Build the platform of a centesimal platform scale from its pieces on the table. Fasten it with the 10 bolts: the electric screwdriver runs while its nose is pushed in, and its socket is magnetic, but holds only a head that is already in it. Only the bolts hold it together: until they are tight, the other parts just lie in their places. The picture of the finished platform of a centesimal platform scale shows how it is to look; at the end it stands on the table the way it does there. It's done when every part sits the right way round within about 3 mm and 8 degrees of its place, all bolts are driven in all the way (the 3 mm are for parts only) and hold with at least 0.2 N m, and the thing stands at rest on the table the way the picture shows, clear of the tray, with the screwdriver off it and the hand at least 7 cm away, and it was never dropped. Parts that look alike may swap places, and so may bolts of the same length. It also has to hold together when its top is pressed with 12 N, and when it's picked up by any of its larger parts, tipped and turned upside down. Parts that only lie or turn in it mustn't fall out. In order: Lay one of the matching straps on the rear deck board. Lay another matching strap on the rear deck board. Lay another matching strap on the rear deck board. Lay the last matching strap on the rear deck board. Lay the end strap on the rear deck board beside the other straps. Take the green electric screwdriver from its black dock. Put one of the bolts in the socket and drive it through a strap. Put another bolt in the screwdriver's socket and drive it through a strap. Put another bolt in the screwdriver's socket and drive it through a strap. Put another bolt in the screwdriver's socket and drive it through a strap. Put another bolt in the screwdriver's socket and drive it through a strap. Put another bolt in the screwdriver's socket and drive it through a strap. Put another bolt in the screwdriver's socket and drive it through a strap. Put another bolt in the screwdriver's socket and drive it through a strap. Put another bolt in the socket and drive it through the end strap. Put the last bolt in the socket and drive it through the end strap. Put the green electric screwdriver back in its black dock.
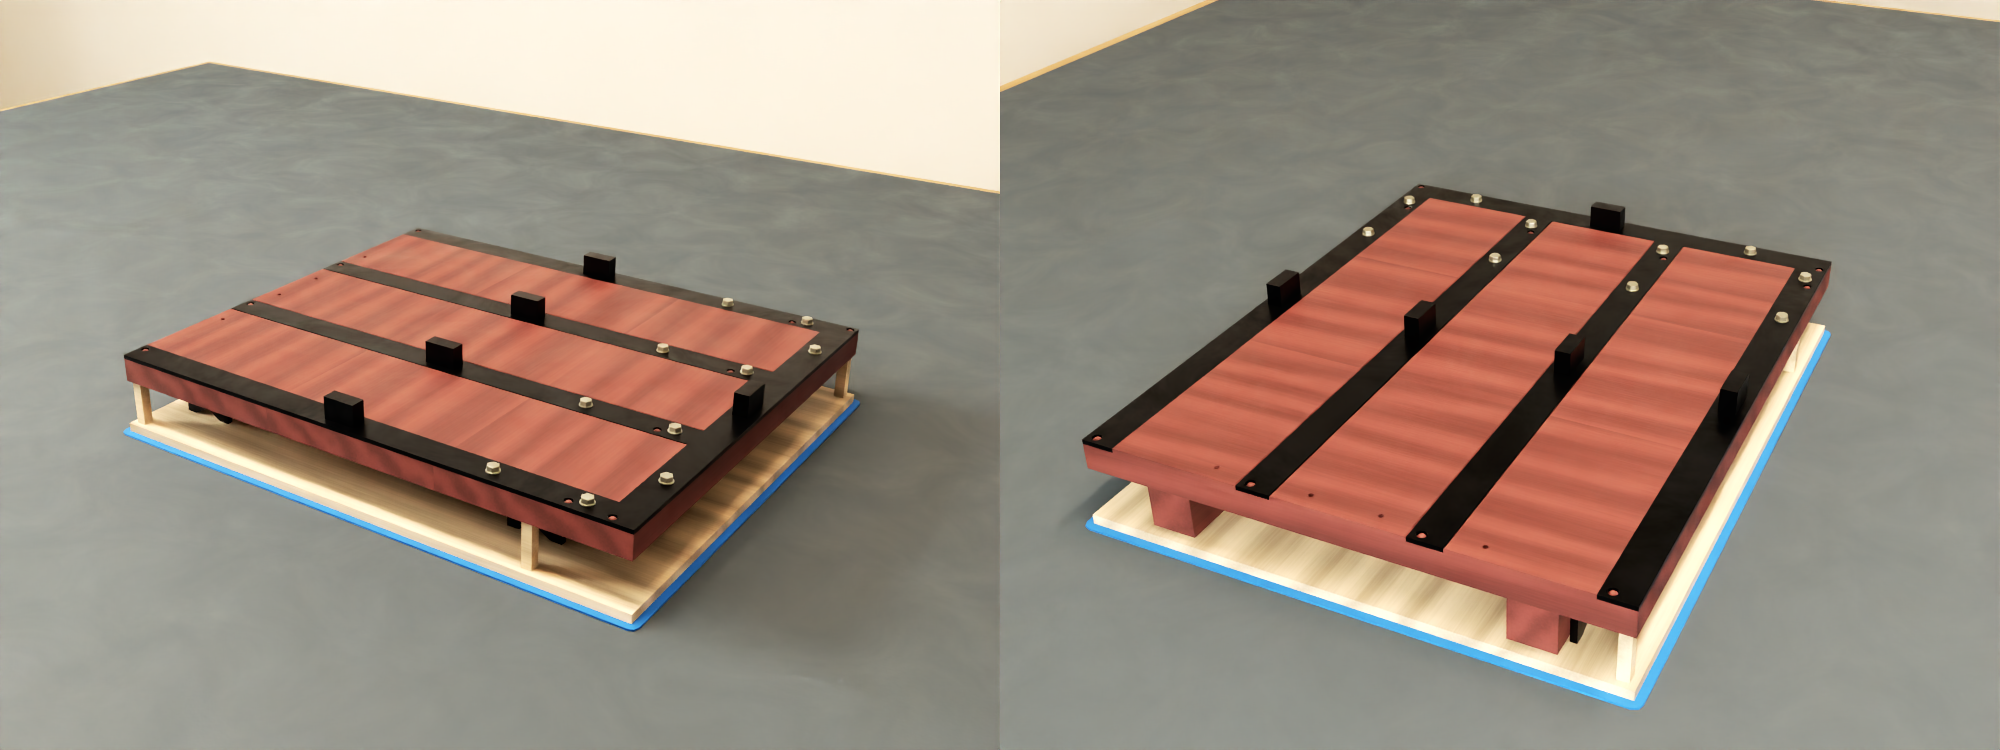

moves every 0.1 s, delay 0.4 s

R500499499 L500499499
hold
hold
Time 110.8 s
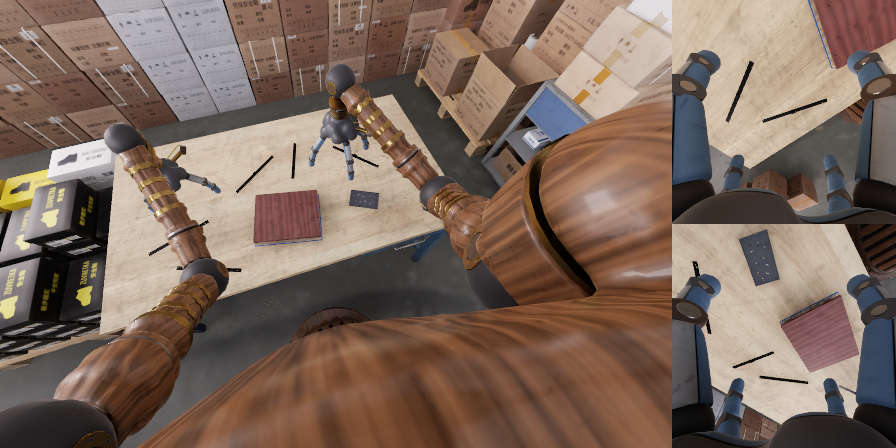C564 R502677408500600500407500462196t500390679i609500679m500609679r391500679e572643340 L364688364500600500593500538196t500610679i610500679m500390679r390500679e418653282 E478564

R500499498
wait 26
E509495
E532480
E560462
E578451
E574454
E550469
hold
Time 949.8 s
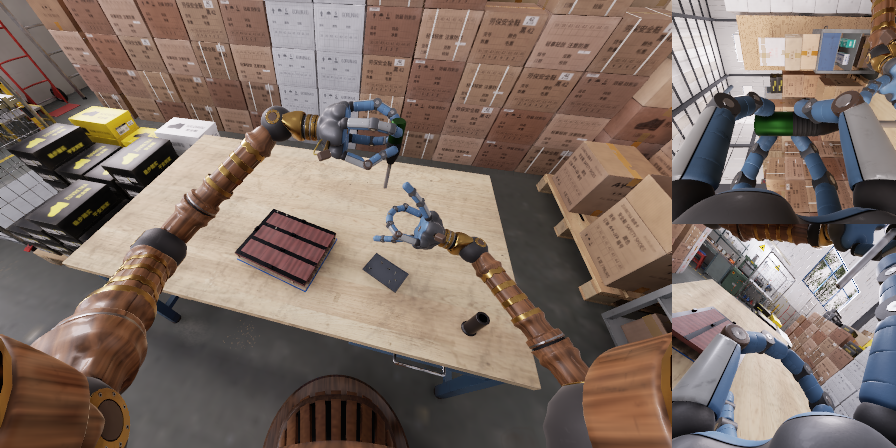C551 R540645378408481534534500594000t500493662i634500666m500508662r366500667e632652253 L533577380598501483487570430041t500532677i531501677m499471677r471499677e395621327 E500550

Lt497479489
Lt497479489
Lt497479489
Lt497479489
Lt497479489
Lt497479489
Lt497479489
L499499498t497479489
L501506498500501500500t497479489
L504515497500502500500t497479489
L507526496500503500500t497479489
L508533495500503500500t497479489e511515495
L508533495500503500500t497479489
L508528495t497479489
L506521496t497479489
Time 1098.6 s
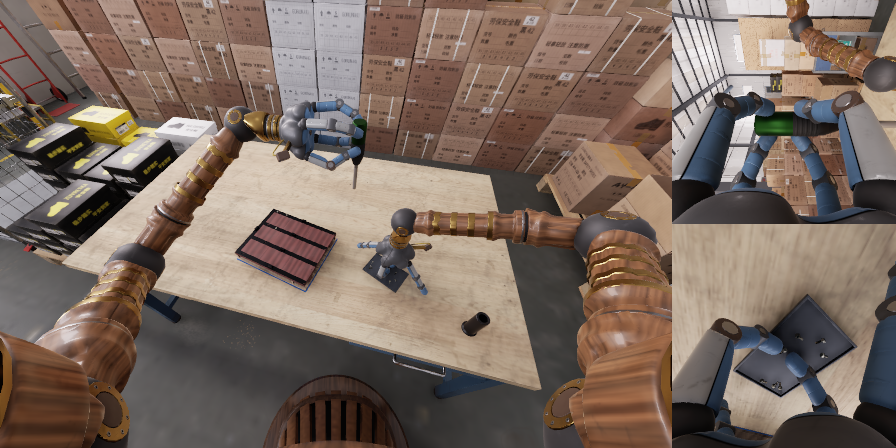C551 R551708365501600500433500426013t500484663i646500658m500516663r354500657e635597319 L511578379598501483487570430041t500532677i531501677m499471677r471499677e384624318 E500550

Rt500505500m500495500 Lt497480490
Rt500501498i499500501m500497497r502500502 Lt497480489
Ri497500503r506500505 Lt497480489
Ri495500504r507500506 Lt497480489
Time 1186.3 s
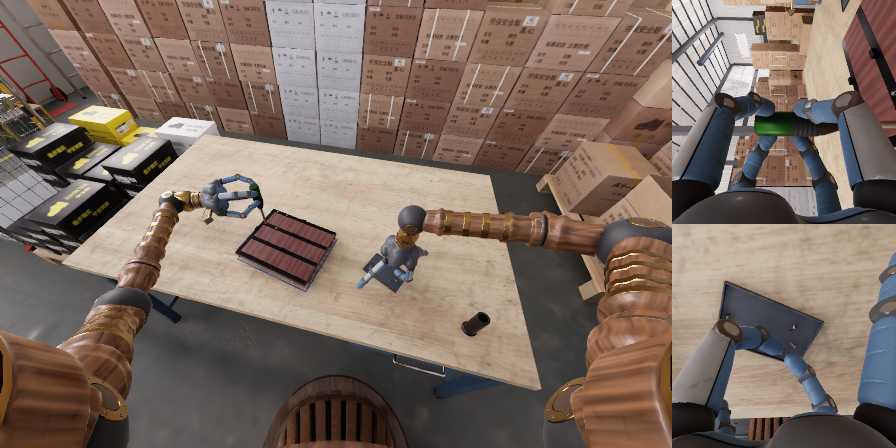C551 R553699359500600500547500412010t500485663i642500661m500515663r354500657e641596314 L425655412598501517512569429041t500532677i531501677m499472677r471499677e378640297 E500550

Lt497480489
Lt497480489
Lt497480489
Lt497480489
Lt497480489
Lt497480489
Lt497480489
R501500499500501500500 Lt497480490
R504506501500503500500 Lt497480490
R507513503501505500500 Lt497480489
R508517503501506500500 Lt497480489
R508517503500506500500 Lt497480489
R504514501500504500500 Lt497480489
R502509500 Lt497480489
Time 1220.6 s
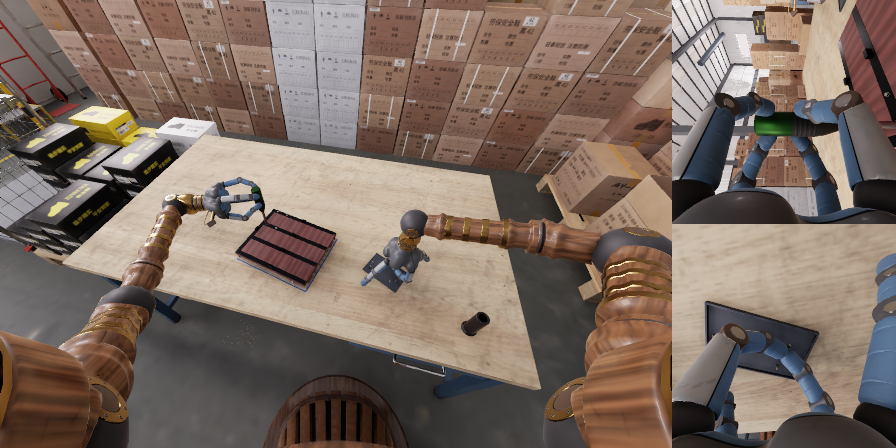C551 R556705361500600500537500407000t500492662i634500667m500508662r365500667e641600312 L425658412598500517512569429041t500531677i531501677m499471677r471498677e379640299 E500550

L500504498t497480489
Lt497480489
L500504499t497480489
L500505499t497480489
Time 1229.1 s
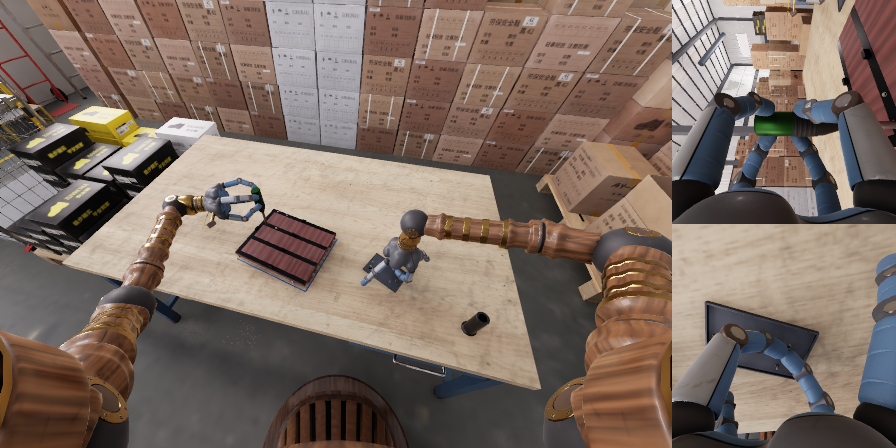C551 R556705361500600500537500407000t500492662i634500667m500508662r365500667e641600312 L425659412598500517512569429041t500531677i531501677m499472677r471498677e379640299 E500550

R500477501502514506500 L534476488501503500500t497479489
R499482501501516508500 L542482486501503500500t497479489e508510494
R498487501500516508500 L545485485500504499500t497479489
R499489502501516508500 L545484485500504499500t497479489
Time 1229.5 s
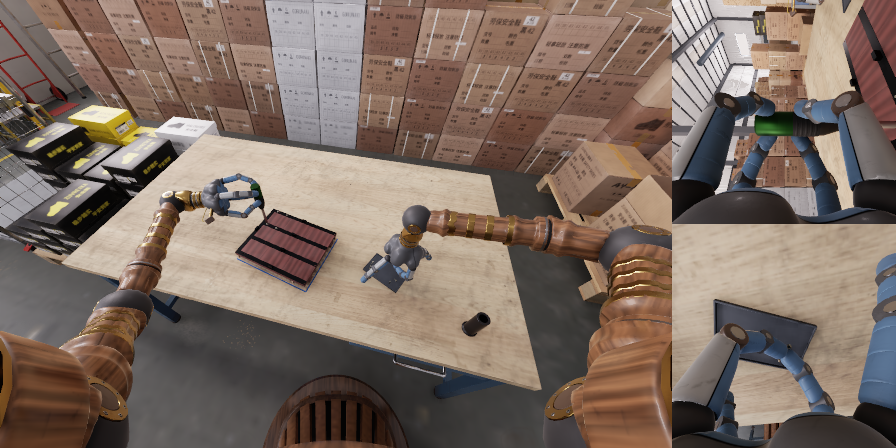C551 R556697361498600502530502405000t500492662i634500667m500508662r365500667e645597308 L429651410599501516511569428040t500532677i531502677m499472677r471499677e378642295 E500550

R499490502500516508500 L543482487500503499500t497479489e508506500
R499491501500516508500 L541478488500504499500t497479489
R498492501500515508500 L539475488500504500500t497479489
R498491501499515508500 L538474488501504500500t497479489e505499507
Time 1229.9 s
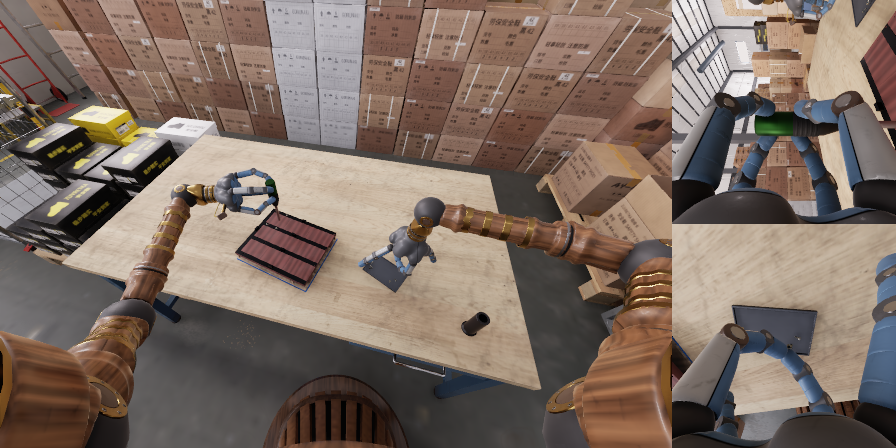C551 R555690362489599504509505401000t500492662i634500667m500508662r365500667e648599303 L445644406599501512508569428040t500532677i531502677m499472677r471499677e380646292 E500550

R498492501498515509500 L537471488501504499500t497479489
R499493502498515509500 L536469488500503499500t497479489
R498493502498515509500 L536468489500503500500t497479489e503494513
R498493501498515509500e501512486 L535469489500504500500t497479489
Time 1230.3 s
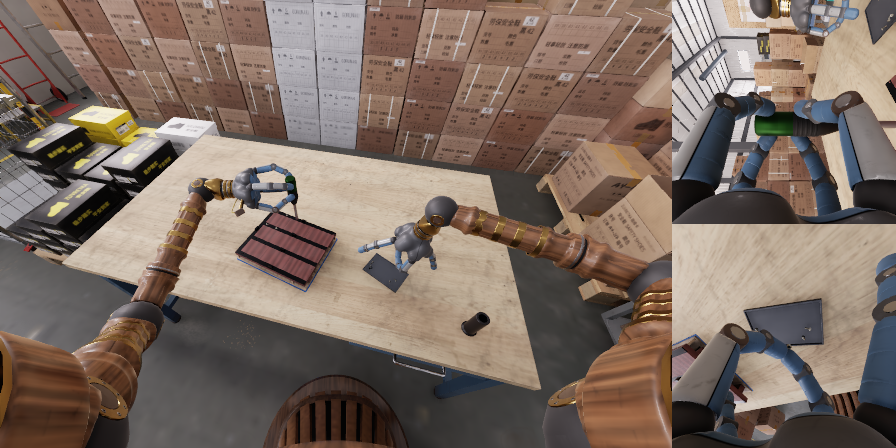C551 R554686363478597508484505401000t500492662i634500667m500508662r365500667e652605294 L463635401600501506504569428040t500532677i531502677m499472677r471499677e383648292 E500550

R498493501497515509500 L534468489500504499500t497479489
R498493501496515509500 L534468488500503499500t497479489
R498493501496515509500 L535469487500503499500t497479489e505490517
R498492501496514509500 L535469487501503499500t497479489
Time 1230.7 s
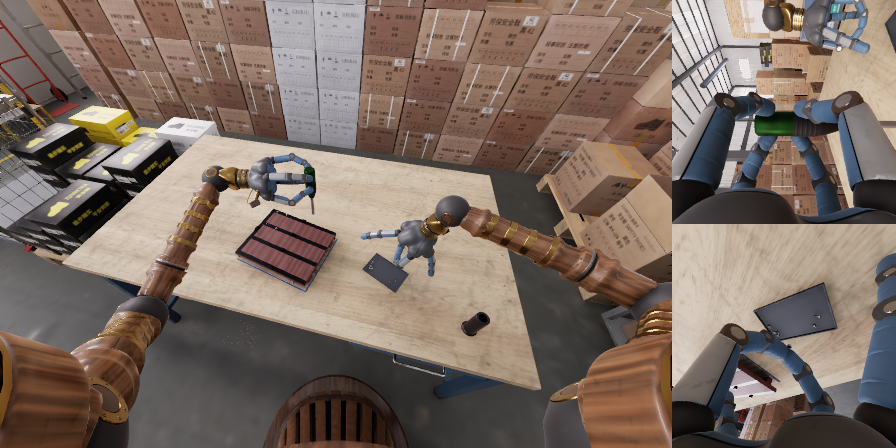C551 R553683364468594511461498408000t500492662i634500667m500508662r365500667e653611286 L480622396600502501500569428040t500531677i531502677m499472677r471499677e384646296 E500550

R498492501496514510500 L534469487501503499500t497479489
R498492501495513510500 L534468488500504499500t497479489e509485522
R498493501495513510500 L534468489500504499500t497479489
R497493501495513510500 L534469489500503500500t497479489
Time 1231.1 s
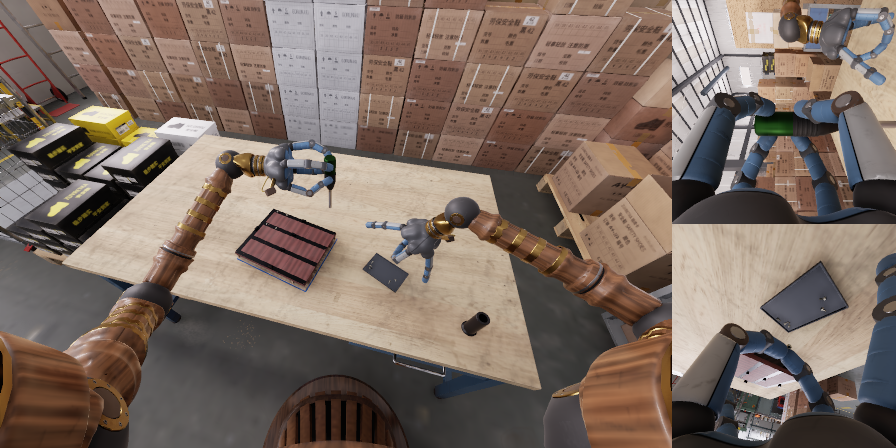C551 R551680365458589515442486420000t500492662i634500667m500508662r365500667e653616279 L496608391600501495496569428040t500531677i531502677m499472677r471499677e386642303 E500550

R497493501494513510500 L534469489500503500500t497479489e512483523
R498493501493513510500 L533470489500503499500t497479489
R498493501493513511500 L528474490500503499500t497479489
R498493501493512511500 L522478492t497479489e511486516
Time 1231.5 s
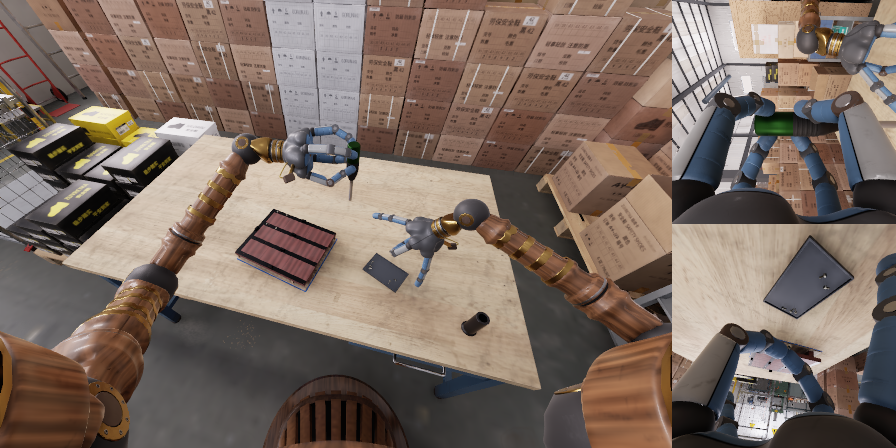C551 R550676366448584518430471435000t500492662i634500667m500508662r365500667e652623272 L512595386599501489491570429040t500531677i531502677m499472677r471499677e389636313 E500550

R497493502493512510500 L515483494501501499500t497479489
R496493502492511511500 L509488495t497479489
R497493502492511511500 L504494497t497479489
R497493501492511511500 Lt497479489
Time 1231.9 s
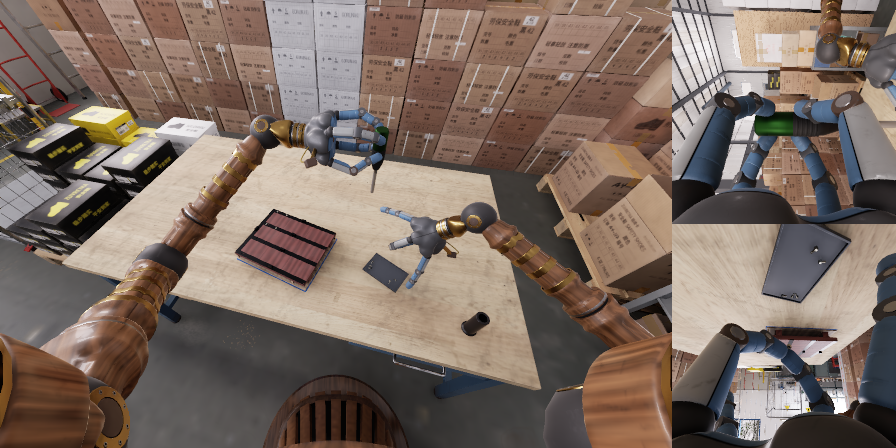C551 R549673367438576522424450457000t500492662i634500667m500508662r365500667e649631264 L528581382599502484487569429040t500531677i531502677m499472677r471499677e395626324 E500550

R497493501492510511500 Lt497479489
R497493501491510511500 Lt497479489
R497493502490510511500 Lt497479489
R497493502491510511500 Lt497479489
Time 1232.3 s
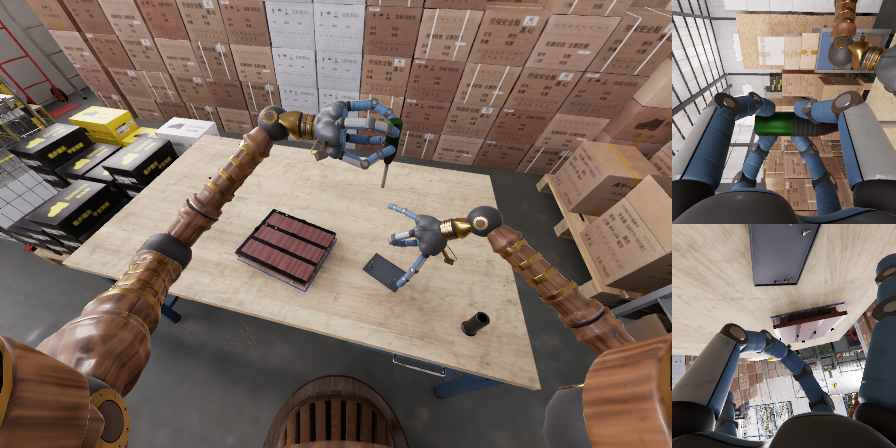C551 R548670369431569524427436475000t500492662i634500667m500508662r365500667e646635261 L532578380599501483487570430040t500531677i531502677m499472677r471499677e397625326 E500550

R497493501491509511500 Lt497479489
R497493501490508512500e493508496 Lt497479489
R497493501490508512500 Lt497479489
R497493501490508512500 Lt497479489
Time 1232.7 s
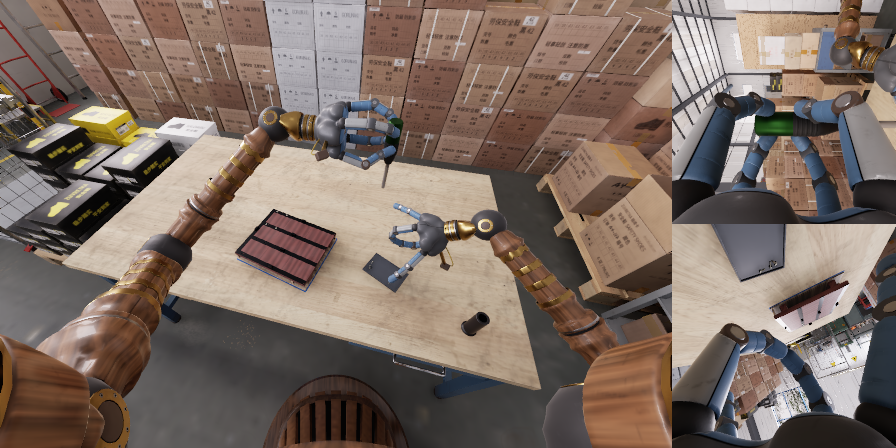C551 R547667370424559527439421499000t500492662i634500667m500508662r365500667e642642256 L532578380599501483487570429040t500531677i531502677m499472677r471499677e397625326 E500550

R497493502489508512500 Lt497479489
R497493502489507512500 Lt497479489
R497493501489506512500 Lt497479489
R497493500489506512500 L499498498500501500500t497479489
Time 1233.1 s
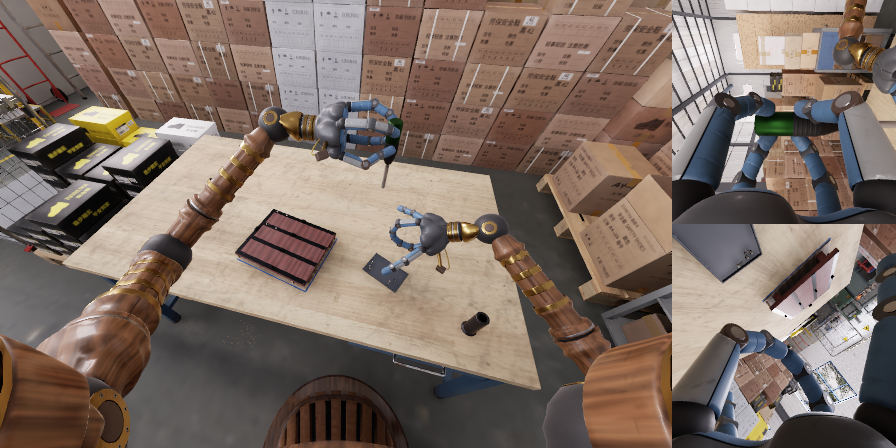C551 R546664371418550528453414517000t500492662i634500667m500508662r365500667e639645254 L532578380599501483487570430040t500531677i531502677m499472677r471499677e397625326 E500550

R497493501489506512500 Lt497479489
R497494501489506512500 Lt497479489
R496494501488505512500 L498499499t497479489
R497493501488504512500e495505502 Lt497479489
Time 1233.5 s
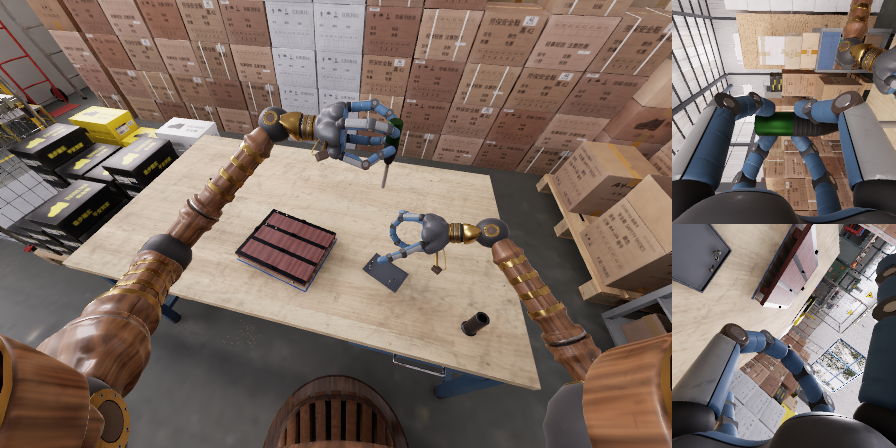C551 R544661372413538530475412539000t500492662i634500667m500508662r365500667e634650251 L532578380599501483487570429040t500531677i531502677m499472677r471499677e397625326 E500550

R497493501489504512500 Lt497479489
R497493501488504512500 Lt497479489
R497493501488503512500 Lt497479489
R497493502488503512500 Lt497479489
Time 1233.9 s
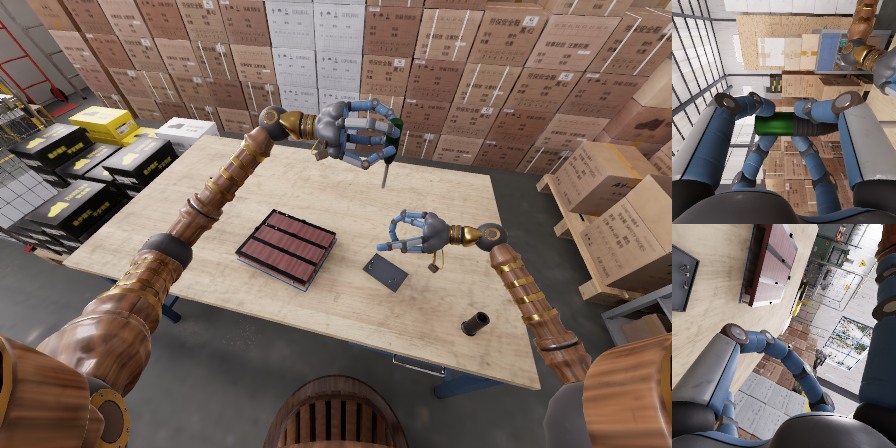C551 R543658373409528532495418557000t500492662i634500667m500508662r365500667e631654250 L532578380598501483487570430040t500531677i531502677m499472677r471499677e397625326 E500550

R496493502488502513500 Lt497479489
R496493501488502513500 Lt497479489
R496493501488502512500 Lt497479489
R496493502488501512500e495503503 Lt497479489
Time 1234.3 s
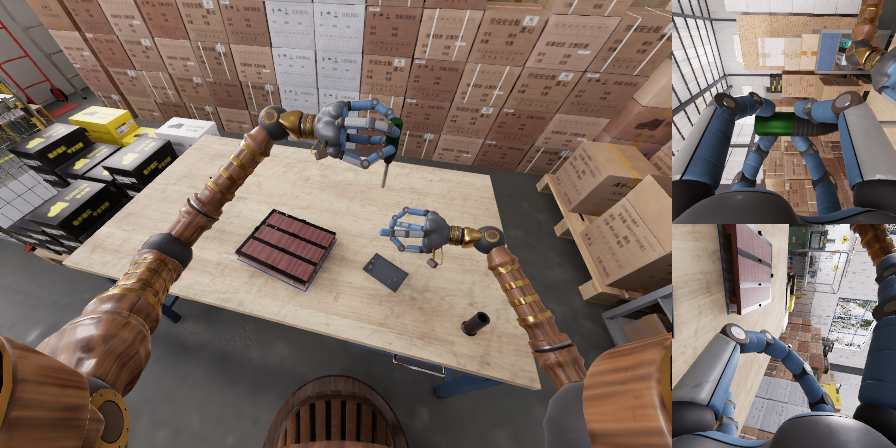C551 R542655374407518532510429569000t500492662i634500667m500508662r365500667e628656250 L532577380598501483487570430040t500531677i531502677m499472677r471499677e397625326 E500550

R496493502488500512500 Lt497479489
R497494501488500512500 Lt497479489
R497493501488500513500 Lt497479489
R497493501488500513500 Lt497479489
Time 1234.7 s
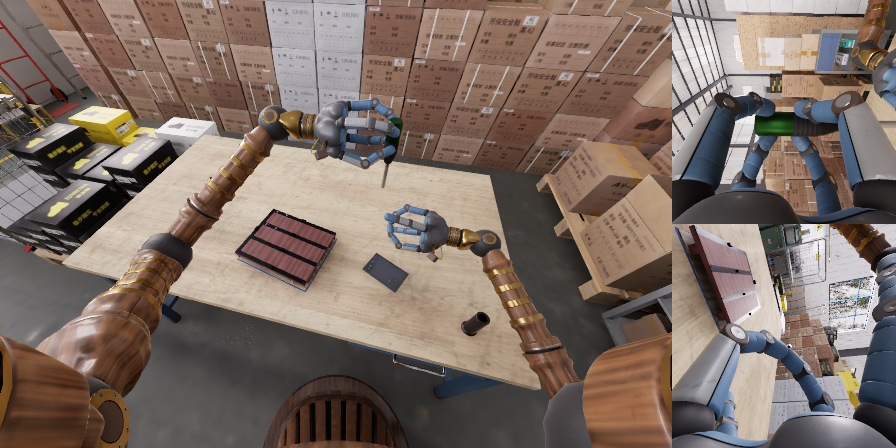C551 R541651375406506533525447581000t500492662i634500667m500508662r365500667e624659249 L532577380598501483487570430040t500531677i531502677m499472677r471499677e397625326 E500550

R497493500488499511500 Lt497479489
R497493500489498510500 Lt497479489
R497495501492499509500 Lt497479489
R498497501494499507500 Lt497479489
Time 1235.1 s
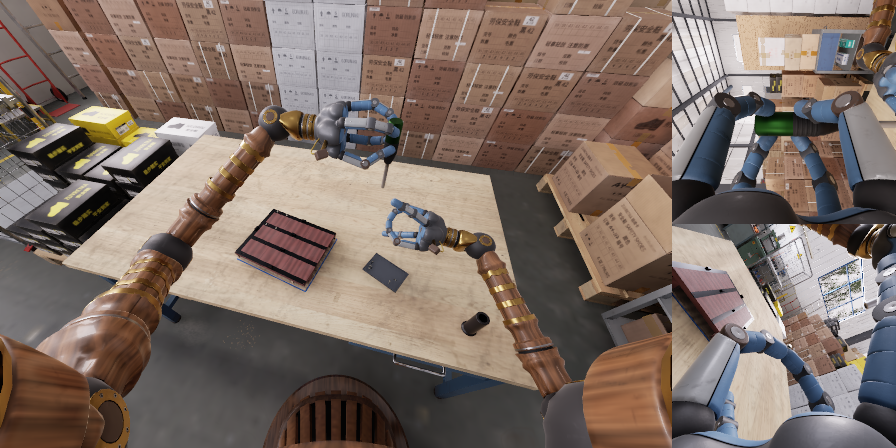C551 R540648376406495533533469589000t500492662i634500667m500508662r365500667e621661250 L532578380598501483487570430040t500531677i531502677m499472677r471499677e397625326 E500550

R498497500494499506500e499500504 Lt497479489
R498496500495499506500 Lt497479489
R499497499497499504500 Lt497479489
R499499499 Lt497479489
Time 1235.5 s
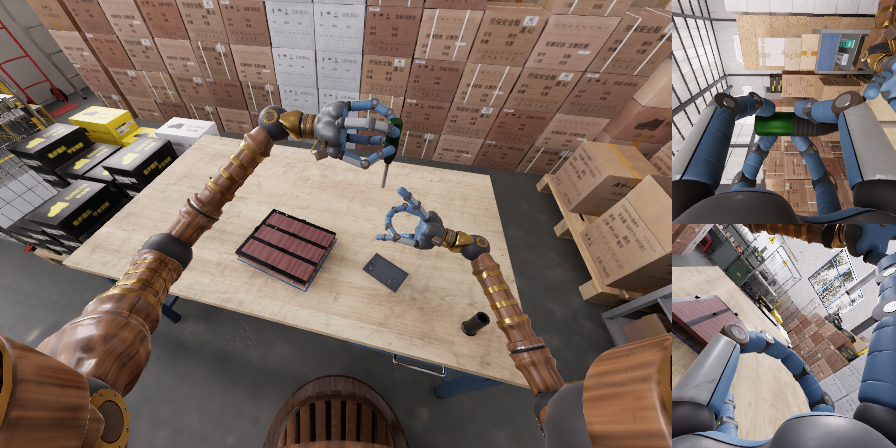C551 R539646377407485533535490593000t500492662i634500667m500508662r365500667e618662251 L532578380598501483487570430040t500531677i531502677m499472677r471499677e397625326 E500550

Lt497479489
Lt497479489
Lt497479489
Lt497479489i469481480
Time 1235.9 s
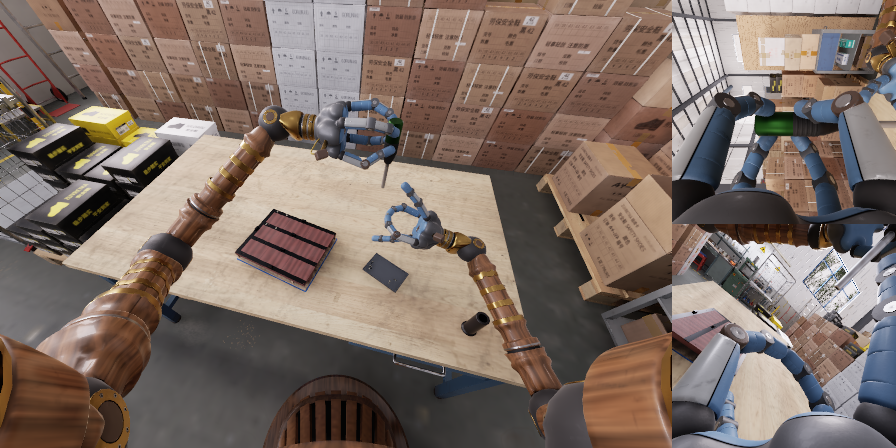C551 R539644378408480533533500594000t500492662i634500667m500508662r365500667e617663251 L532578380598501483487570430040t500531677i531502677m499472677r471499677e397625326 E500550

Lt497479489
Lt497479489
Lt497479489
Lt497479489
Lt497479489
Lt497479489
Lt497479488
Lt497479488
Lt497479489
Lt497479489
Lt497479489
Lt497479488
Lt497479488r531519480
Lt497479489
Lt497479489
Lt497479489
Lt497479489
Lt497479488
Lt497479488
Lt497479488
Lt497479489
Lt497479489
Lt497479489
Lt497479488
Lt497479488
Lt497479488
Lt497479489
Lt497479489
Lt497479489
Lt497479488
Lt497479488
Lt497479488
Lt497479488
Lt497479489
Lt497479489
Lt497479489
Lt497479488
Lt497479488
Lt497479488
Lt497479489
Lt497479489
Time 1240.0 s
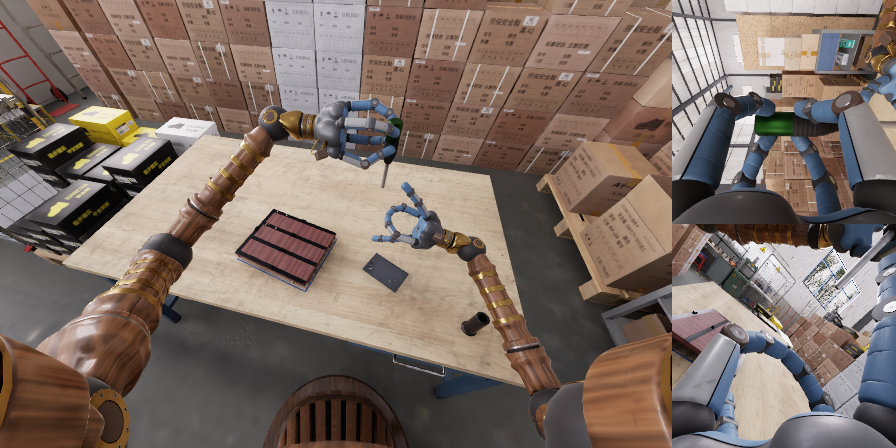C551 R539645378408480533533500594000t500492662i634500667m500508662r365500667e617663251 L532578380598501483487570430040t500531676i531502677m499472677r471499677e397625326 E500550

Lt497479489
Lt497479488
Lt497479488
Lt497479488
Lt497479489
Lt497479489
Lt497479489
Lt497479489
Lt497479488
Lt497479488
Lt497479488
Lt497479489
Lt497479489
Lt497479489
Lt497479489
Lt497479488
Lt497479488
Lt497479489
Lt497479489
L502506497500501500500t497479489
L505516496500503500500t497479488e506507498
L508527496500504500500t497479488
L509533496500505500500t497479489
L510533495500505500500t497479489e514512497
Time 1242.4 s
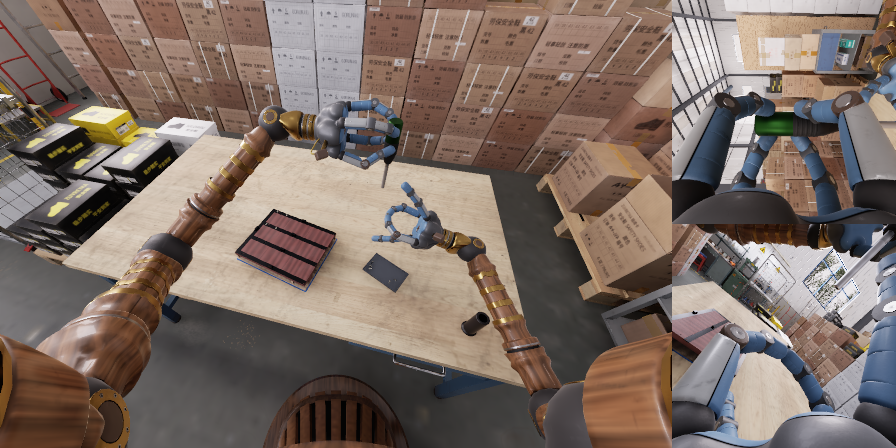C551 R539645378408480533533500594000t500492662i634500667m500508662r365500667e617663251 L532578380598501482487570430040t500531677i531502677m499472677r471499677e397625326 E500550

L509528496500503500500t497479489
L507520496t497479489
L504513496t497479489
L501507497t497479488
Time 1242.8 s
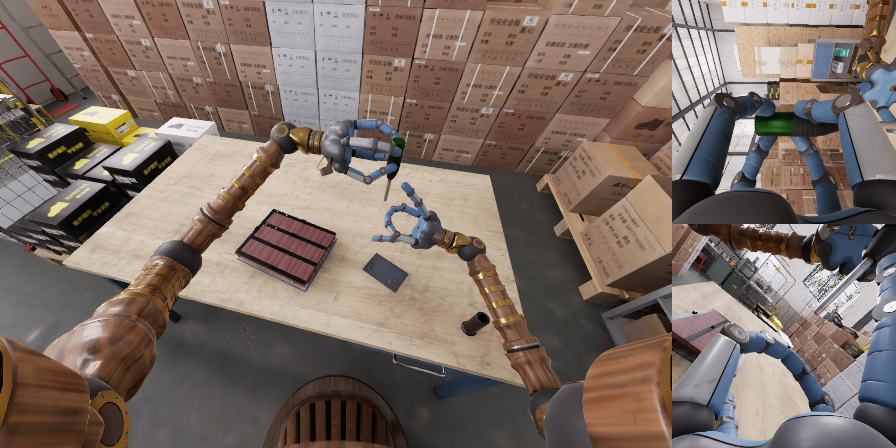C551 R539645378408480533533500594000t500492662i634500667m500508662r365500667e617663251 L536591379597501476482569430040t500531676i531502677m499472677r471499677e402630325 E500550

Lt497479488
Lt497479489
L499498499t497479489
Lt497479489
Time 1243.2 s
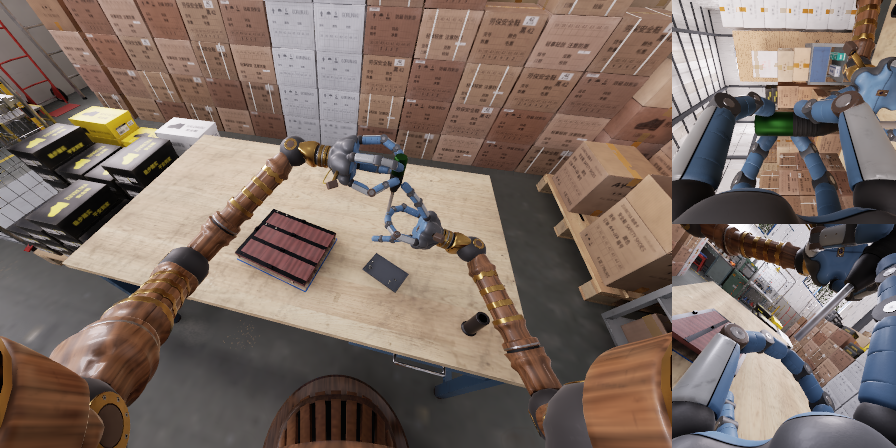C551 R539645378408480533533500594000t500492662i634500667m500508662r365500667e617663251 L539600377597501474481569431040t500531676i531502677m499472677r471499677e405635322 E500550

Lt497479489
Lt497479489
Lt497479489
Lt497479488
Lt497479488
Lt497479489
Lt497479489
Lt497479489
Lt497479489
Lt497479489
Lt497479489
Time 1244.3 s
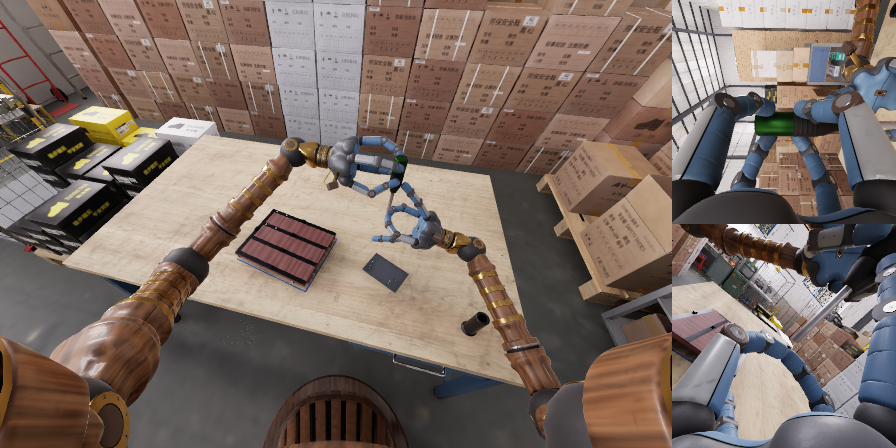C551 R539645378408480533533500594000t500492662i634500667m500508662r365500667e617663251 L539600378597501474481569431040t500531677i531502677m499472677r471499677e405635322 E500550

Lt497479489
Lt497479488
Lt497479488
Lt497479489
Lt497479489
Lt497479489
Lt497479489
Lt497479489
Lt497479489
Lt497479489
Lt497479489
Lt497479489
Lt497479488
Lt497479488
Lt497479489
Lt497479489
Lt497479489
Lt497479489
Lt497479489
Lt497479489
Lt497479489
Lt497479489
Lt497479489
Lt497479489
Lt497479489
Lt497479489
Lt497479489
Lt497479489
Lt497479489
Lt497479489
Lt497479489
Lt497479489
Lt497479489
Lt497479489
Lt497479489
Lt497479489
Lt497479489
Lt497479489
Lt497479489
Lt497479489
Lt497479489
Lt497479489
Lt497479489
Lt497479489
Lt497479489
Lt497479489
Lt497479489
Lt497479489
Lt497479489
Lt497479489
Lt497479489
Lt497479489
Lt497479489
Lt497479489
Lt497479489
R499498498 Lt497479489
R499496498 Lt497479489
R499495498 Lt497479489
R499495499 Lt497479489
R499496499 Lt497479489
R499497499 Lt497479489
R499497499 Lt497479489
Lt497479489
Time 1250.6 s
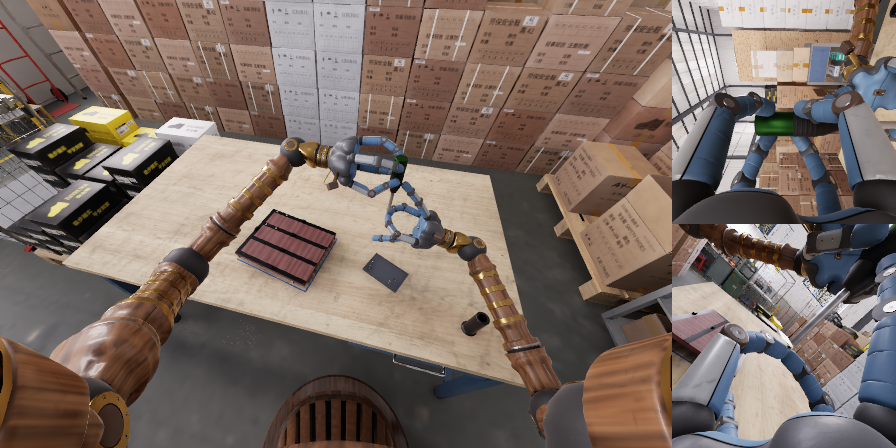C551 R539643378408480533533500594000t500492662i634500667m500508662r365500667e617663251 L539600378597501474481569431040t500531677i531502677m499472677r471499677e405635322 E500550

R499498499 Lt497479489
R499498500 Lt497479489
Lt497479489
R498499498 Lt497479489
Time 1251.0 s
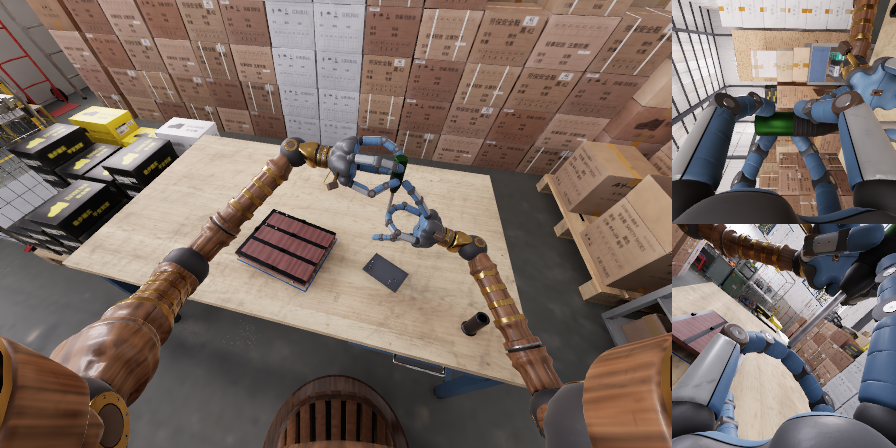C551 R539643378408480533533500594000t500492662i634500667m500508662r365500667e618662251 L539600378597501474481569431040t500531677i531502677m499472677r471499677e405635322 E500550

R499499497 Lt497479489
R500498498 Lt497479489
R500498499 Lt497479489
R498498500 Lt497479489
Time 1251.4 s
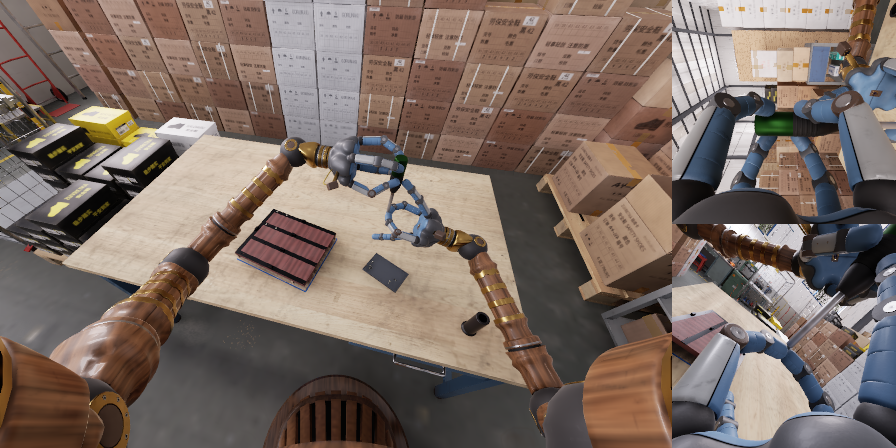C551 R539642378408480533533500594000t500492662i634500667m500508662r365500667e618662252 L539600378597501474481570431040t500531677i531502677m499472677r471498677e405635322 E500550

R498499499 Lt497479489
R499499497 Lt497479489
R500498496 Lt497479489
R500498498 Lt497479489
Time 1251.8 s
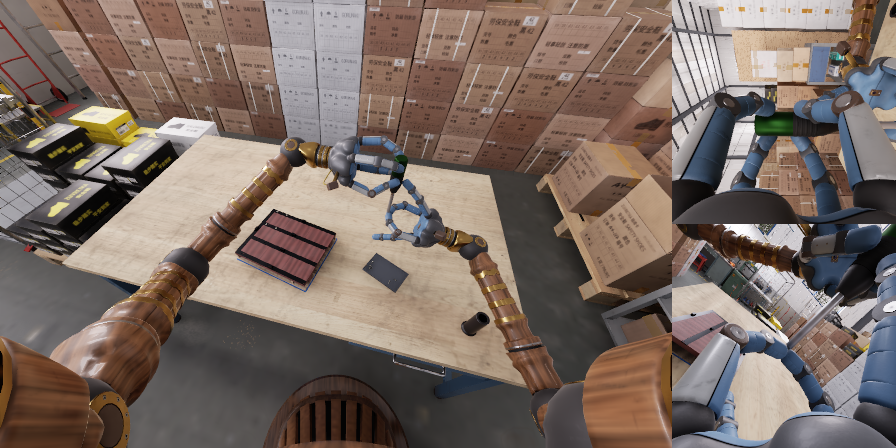C551 R539642378408480533533500594000t500492662i634500667m500508662r365500667e618662251 L539600378597501474481570431040t500531677i531502677m499472677r471498677e405635322 E500550

R499498500m500499500 Lt497479488
Lt497479488
R499500499 Lt497479489
R499501499 Lt497479489
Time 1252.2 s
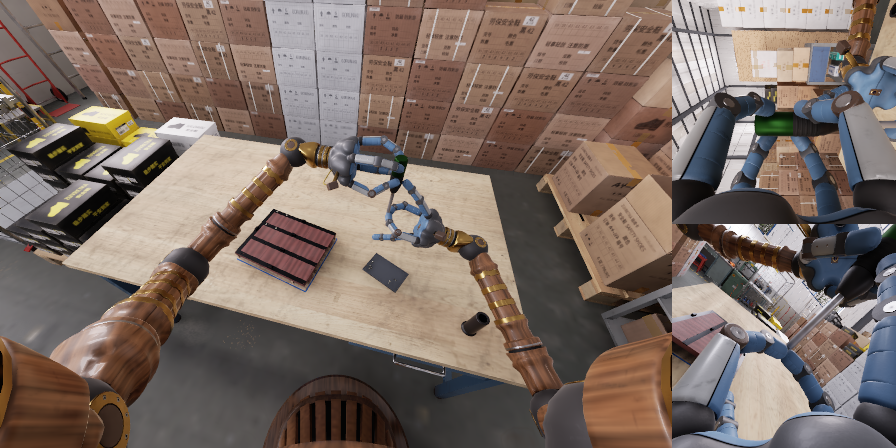C551 R539642377408480533533500594000t500492662i634500667m500508662r365500667e618663251 L539600377597501474481569431040t500531677i530502677m499472677r471499677e405635322 E500550

R499502499 Lt497479489
R499504499 Lt497479489
R499506499 Lt497479489
R499507499m500499499 Lt497479489
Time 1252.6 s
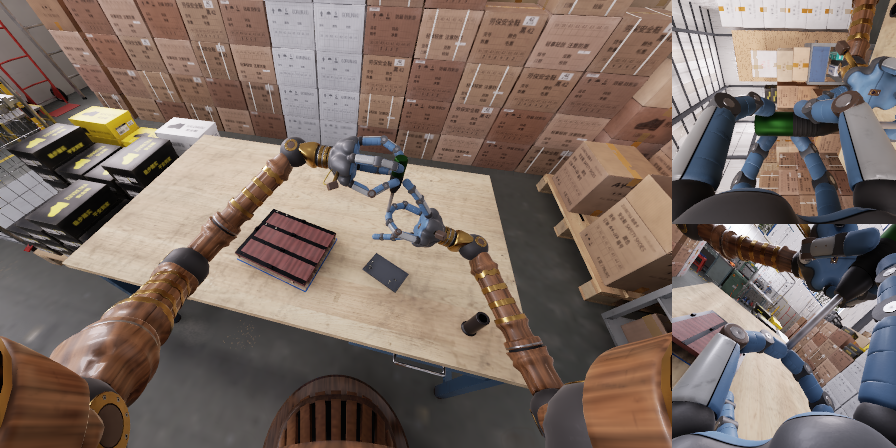C551 R539642378408480533533500594000t500492662i634500667m500508662r365500667e618662251 L539600378597501474481569431040t500531676i531502677m499472677r471499677e405635322 E500550

R499506499t500501500m500499499 Lt497479489
Re503498502 Lt497479489
Lt497479489
Lt497479489
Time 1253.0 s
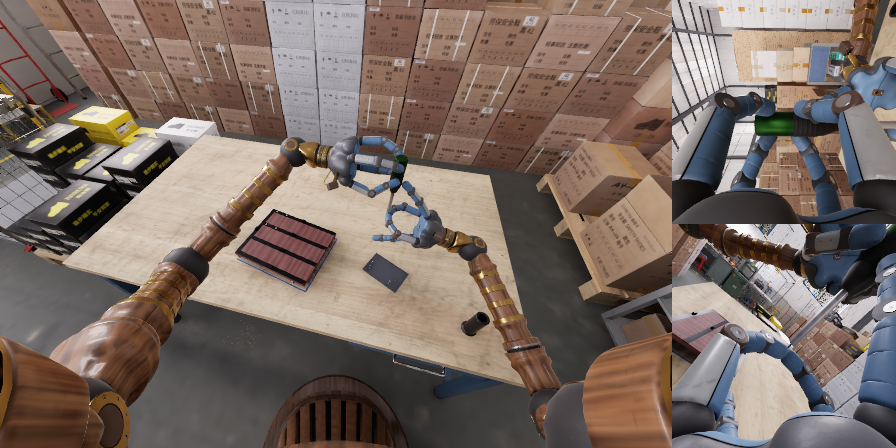C551 R539644378408480533533500594000t500492662i634500667m500507662r365500667e617663251 L539600378597501474481570431040t500531677i531502677m499472677r471499677e405635322 E500550

Rm500499499 Lt497479489
Lt497479489
Lt497479489
Lt497479489
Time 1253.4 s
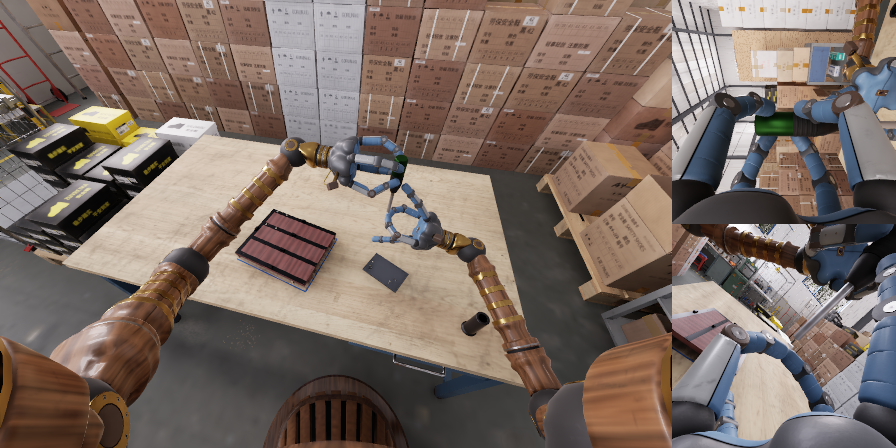C551 R539646378408480533533500594000t500493662i634500667m500507662r365500667e617663251 L539600378597501474481569431040t500531677i531502677m499472677r471499677e405635322 E500550

Lt497479489
Lt497479489
Lt497479489
Lt497479489
Lt497479489
Lt497479489
Lt497479489
Lt497479489
Lt497479489
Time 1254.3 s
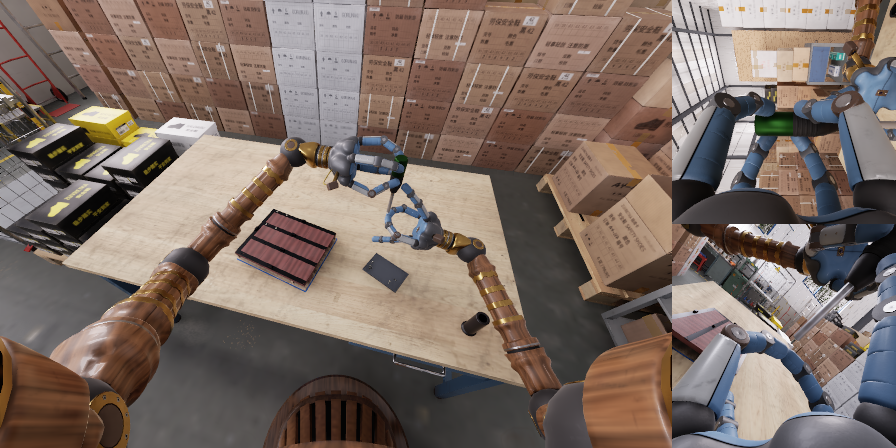C551 R539646378408480533533500594000t500493662i634500667m500507662r365500667e617663251 L539600378597501474481569431040t500531677i531502677m499472677r471499677e405635322 E500550

Lt497479489
Lt497479489
Lt497479489
Lt497479489
Lt497479489
Lt497479489
Lt497479489
Lt497479489
Lt497479489
Lt497479489
Lt497479489
Lt497479489
Lt497479489
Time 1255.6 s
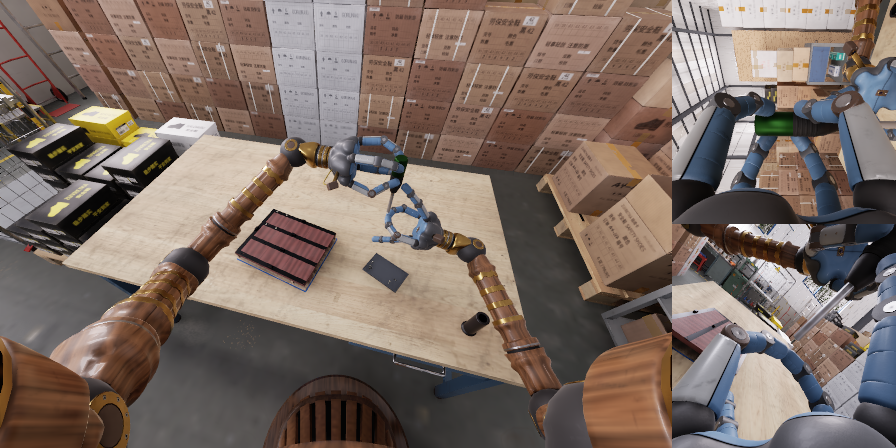C551 R539646378408480533533500594000t500493662i634500667m500507662r365500667e617663251 L539600378597501474481569431040t500531677i531502677m499472677r471499677e405635322 E500550

Lt497479489
Lt497479489
Lt497479489
Lt497479489
Lt497479489
Lt497479489
Lt497479489
Lt497479489
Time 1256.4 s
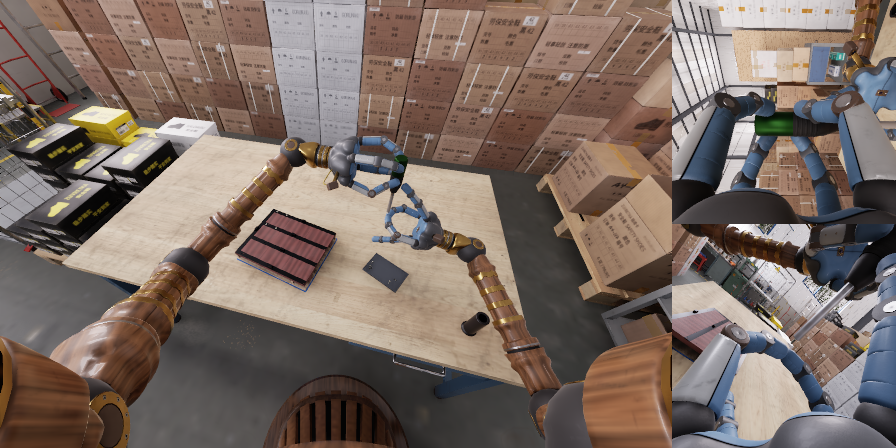C551 R539646378408480533533500594000t500493662i634500667m500507662r365500667e617663251 L539600378597501474481569431040t500531677i531502677m499472677r471499677e405635322 E500550

Lt497479489
Lt497479489
Lt497479489
Lt497479489
Lt497479489
Lt497479489
Lt497479489
Lt497479489
Lt497479489
Lt497479489
Lt497479489
Lt497479489
Lt497479489
Lt497479489
Lt497479489
Lt497479489
Lt497479489
Lt497479489
Lt497479489
Lt497479489
Lt497479489
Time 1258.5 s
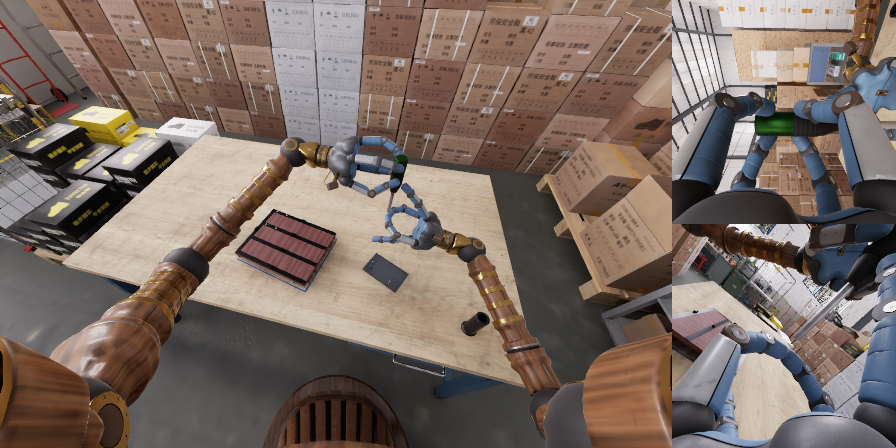C551 R539646378408480533533500594000t500493662i634500667m500507662r365500667e617663251 L539600378597501474481569431040t500531677i531502677m499472677r471499677e405635322 E500550

Lt497479489
Lt497479489
Lt497479489
Lt497479489
Lt497479489
Lt497479489
Lt497479489
Lt497479489
Lt497479489
Lt497479489
Lt497479489
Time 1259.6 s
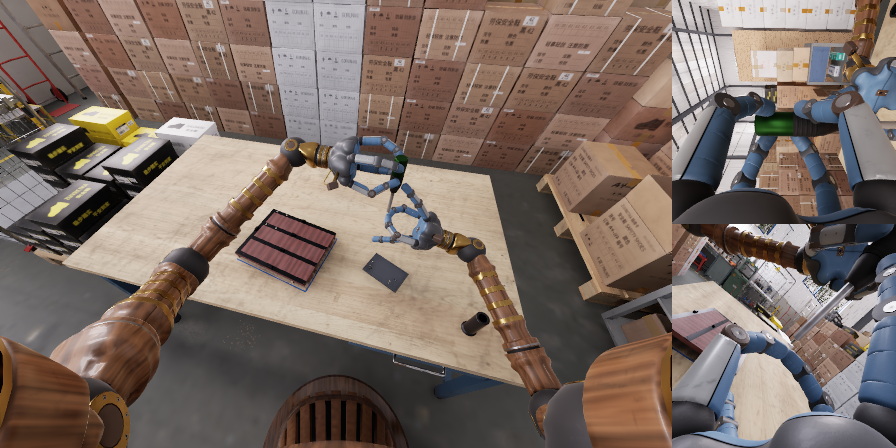C551 R539646378408480533533500594000t500493662i634500667m500507662r365500667e617663251 L539600378597501474481569431040t500531677i531502677m499472677r471499677e405635322 E500550

Lt497479489
Lt497479489
Lt497479489
Lt497479489
Lt497479489
Lt497479489
Lt497479489
Lt497479489
Lt497479489
Lt497479489
Lt497479489
Lt497479489
Lt497479489
Lt497479489
Lt497479489
Lt497479489
Lt497479489
Lt497479489
Lt497479489
Lt497479489
Lt497479489
Lt497479489
Lt497479489
